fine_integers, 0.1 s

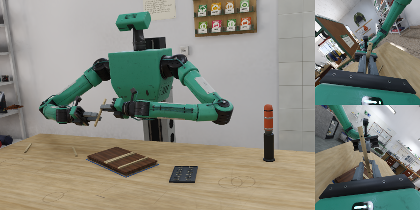R 517 -12 184, 1 100 0, 71 -1 71, 24. L 481 9 220, -1 -100 0, -71 1 -71, 9. Base. Camera 1797 938 528, -88 -43 -19, -42 90 -8
51653,-1151,18413,-7436,-17614,-17671,2442,48111,897,21965,7157,-17575,17533,946,0,0,0

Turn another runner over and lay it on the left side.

51651,-1246,18329,-7442,-17618,-17668,42,48115,881,21960,7160,-17577,17529,45,0,3,0
